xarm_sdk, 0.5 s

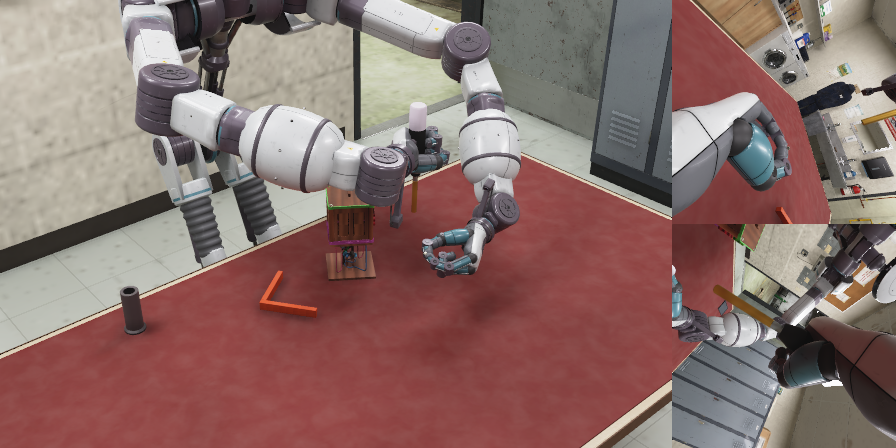R 826 19 425, 25 97 -4, -97 25 -1, 0, tips 48 80 126, 30 49 82, 8 48 82. L 789 -14 150, -39 -92 2, -89 38 24, 0, tips 24 -50 133, 28 -65 135, 9 -56 79. Base. Camera 1909 -1136 1180, -67 53 -51, 63 78 -2
right.set_servo_cartesian([826.2, 19.1, 424.7, -168.5, 87.7, -93.0])
right.set_gripper_position(0)
right.move_thumb(48.0, 80.0, 125.7)
right.move_index(29.6, 49.5, 82.4)
right.move_middle(7.6, 48.4, 82.1)
left.set_servo_cartesian([789.4, -13.9, 150.3, 85.2, -75.9, -18.1])
left.set_gripper_position(0)
left.move_thumb(24.1, -50.0, 133.1)
left.move_index(27.9, -64.9, 135.1)
left.move_middle(8.8, -56.2, 78.8)
base.move(0.0, 0.0, 0.0)

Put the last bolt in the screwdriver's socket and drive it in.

right.set_servo_cartesian([825.4, 18.9, 426.1, -169.1, 87.2, -93.6])
right.move_thumb(43.8, 95.9, 112.9)
right.move_index(30.7, 53.6, 67.6)
right.move_middle(7.4, 56.4, 72.2)
left.set_servo_cartesian([804.1, -62.3, 157.8, 88.2, -80.1, -27.6])
left.move_thumb(25.9, -58.9, 127.1)
left.move_index(28.8, -59.0, 132.3)
left.move_middle(8.9, -56.2, 78.7)
base.move(0.0, -0.2, 0.0)
